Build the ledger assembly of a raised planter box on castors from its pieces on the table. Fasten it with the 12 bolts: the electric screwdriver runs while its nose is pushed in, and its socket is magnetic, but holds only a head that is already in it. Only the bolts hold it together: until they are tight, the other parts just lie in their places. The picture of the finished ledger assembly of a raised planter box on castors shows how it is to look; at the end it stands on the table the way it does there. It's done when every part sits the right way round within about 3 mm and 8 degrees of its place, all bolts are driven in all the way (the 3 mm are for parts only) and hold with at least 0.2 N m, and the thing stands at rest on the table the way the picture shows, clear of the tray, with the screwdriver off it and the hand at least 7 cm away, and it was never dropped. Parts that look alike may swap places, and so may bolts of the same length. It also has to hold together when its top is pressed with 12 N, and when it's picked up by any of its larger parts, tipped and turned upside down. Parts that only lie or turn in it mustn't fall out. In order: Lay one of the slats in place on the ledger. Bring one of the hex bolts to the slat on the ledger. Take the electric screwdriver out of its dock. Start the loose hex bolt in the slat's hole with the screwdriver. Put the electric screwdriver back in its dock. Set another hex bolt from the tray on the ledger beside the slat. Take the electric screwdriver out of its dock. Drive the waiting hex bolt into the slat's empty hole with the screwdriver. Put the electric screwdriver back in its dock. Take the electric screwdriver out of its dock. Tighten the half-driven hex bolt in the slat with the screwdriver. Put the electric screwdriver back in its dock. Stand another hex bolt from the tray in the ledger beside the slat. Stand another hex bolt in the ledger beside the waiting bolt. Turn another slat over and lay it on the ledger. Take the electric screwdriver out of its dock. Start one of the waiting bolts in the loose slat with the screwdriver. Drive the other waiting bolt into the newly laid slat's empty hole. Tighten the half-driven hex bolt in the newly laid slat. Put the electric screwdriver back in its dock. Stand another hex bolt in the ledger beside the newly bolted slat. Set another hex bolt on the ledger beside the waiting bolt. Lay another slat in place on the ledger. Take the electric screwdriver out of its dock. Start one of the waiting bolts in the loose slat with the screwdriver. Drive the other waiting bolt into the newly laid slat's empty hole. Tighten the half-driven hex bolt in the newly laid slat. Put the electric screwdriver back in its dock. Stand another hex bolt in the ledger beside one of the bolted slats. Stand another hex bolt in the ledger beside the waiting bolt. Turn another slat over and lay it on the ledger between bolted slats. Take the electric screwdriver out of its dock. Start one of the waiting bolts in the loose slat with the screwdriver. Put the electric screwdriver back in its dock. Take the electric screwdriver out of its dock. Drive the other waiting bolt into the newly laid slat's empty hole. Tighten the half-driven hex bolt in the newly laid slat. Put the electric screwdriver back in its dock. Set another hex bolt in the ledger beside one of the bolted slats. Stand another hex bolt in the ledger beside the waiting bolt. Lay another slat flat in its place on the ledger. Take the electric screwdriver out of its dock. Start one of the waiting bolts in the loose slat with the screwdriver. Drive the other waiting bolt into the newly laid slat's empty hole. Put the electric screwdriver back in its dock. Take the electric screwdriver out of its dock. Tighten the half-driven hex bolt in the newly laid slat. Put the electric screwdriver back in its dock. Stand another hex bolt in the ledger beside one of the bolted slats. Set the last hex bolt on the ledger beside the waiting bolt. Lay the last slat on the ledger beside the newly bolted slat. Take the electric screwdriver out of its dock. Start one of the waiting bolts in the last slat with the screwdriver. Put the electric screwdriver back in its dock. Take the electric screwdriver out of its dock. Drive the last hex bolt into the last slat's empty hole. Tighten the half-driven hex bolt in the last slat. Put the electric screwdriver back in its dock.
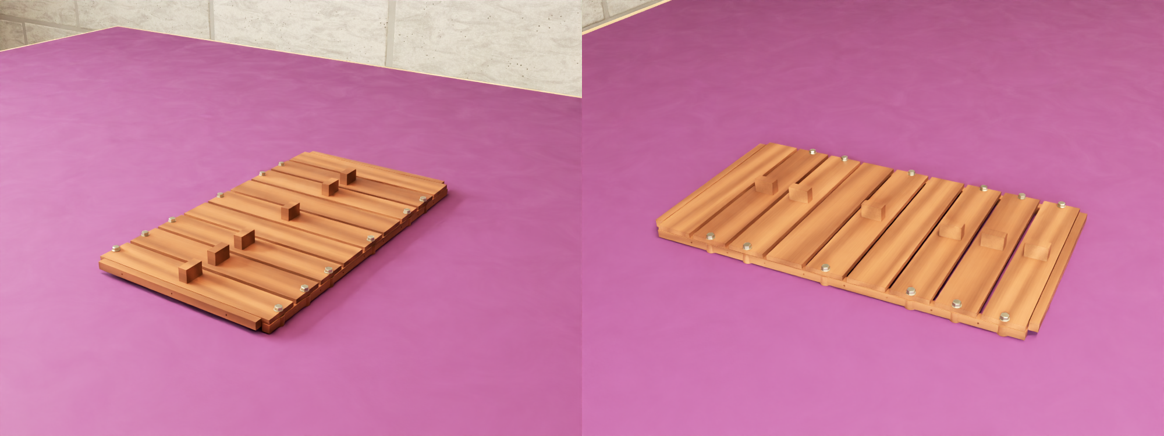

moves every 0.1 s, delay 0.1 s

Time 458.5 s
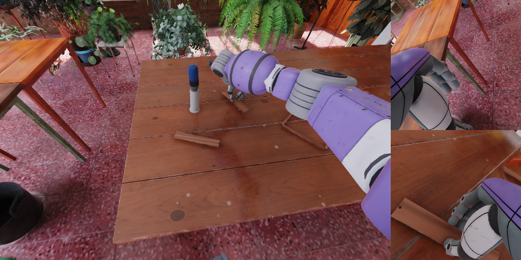C550 R548607395500600501589500546019t515532623i523567625m506567624r489544555e567546321 L356554329502600500564499423058t515490624i521417625m504417625r487416622e396539249 E477550

R501485500i499495499m500495499
R501490500t501510497
hold
Rt501511497i500495499m499495499
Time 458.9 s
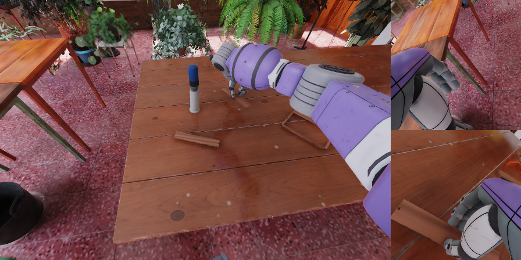C550 R548602395500600501589500546019t515532623i523565625m507566624r489544555e569544321 L356554329502600500564499423058t515490624i521417625m504417625r487416622e396539249 E477550

hold
Rt502511497
Rt502512496m500494498
Ri499495499
hold
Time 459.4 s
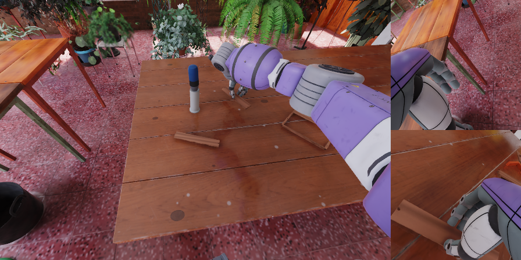C550 R548602395500600501589500546018t515532623i524565625m506566625r489544555e569544321 L356554329502600500564499423058t515490624i521417625m504417625r487416622e396539249 E477550

hold
Lt500503501i499496501m500505498r500501499
Lt500509501i498489501m500518489r501515495
Rm500495499 Lt500516500i496483499m501536469r502536478
